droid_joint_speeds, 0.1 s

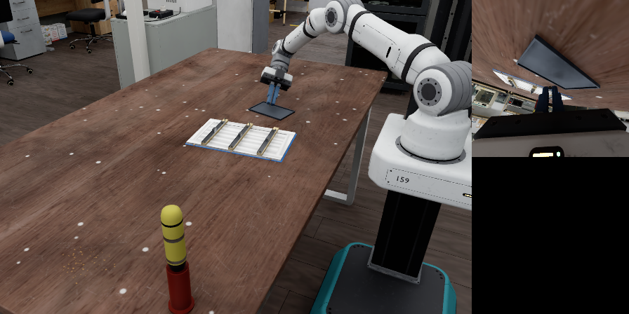R joints 127 71 55 32 96 8, -195 -544 43, 76 13 -63, -43 84 -34, 6. Torso joints 463. Base. Camera 1069 -32 603, -76 -40 -51, -46 89 0

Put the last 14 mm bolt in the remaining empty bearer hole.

[0.17, -0.45, 1.09, 0.68, -0.65, -1.35, 0.95, 0.001, 0.000, 0.000, 0.00]
